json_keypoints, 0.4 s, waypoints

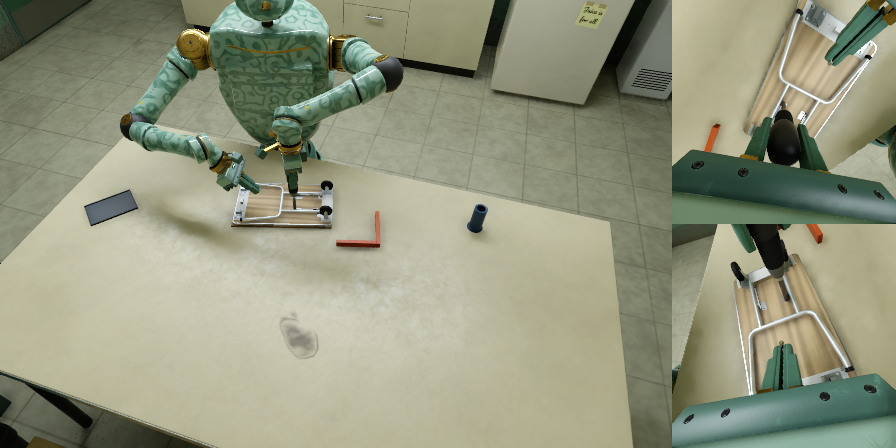R 469 -32 837, 1 65 -76, 99 -10 -8, 2. L 497 90 908, 0 -2 -100, -97 -25 0, 34. Base. Camera 1473 246 1854, -65 -2 -76, -3 100 1
{"right": {"points": [468.0, -110.2, 928.2, 458.0, -30.7, 838.2, 479.7, -32.8, 836.6]}, "left": {"points": [496.4, 92.7, 1027.6, 470.6, 83.8, 907.6, 522.9, 97.2, 907.5]}, "base": [0.0, 0.0, 0.000]}

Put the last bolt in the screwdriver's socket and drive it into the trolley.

{"right": {"points": [468.4, -94.0, 901.5, 456.8, -13.2, 812.8, 480.1, -13.3, 812.7]}, "left": {"points": [496.6, 93.3, 1023.1, 475.6, 85.7, 903.1, 518.5, 96.7, 903.1]}}
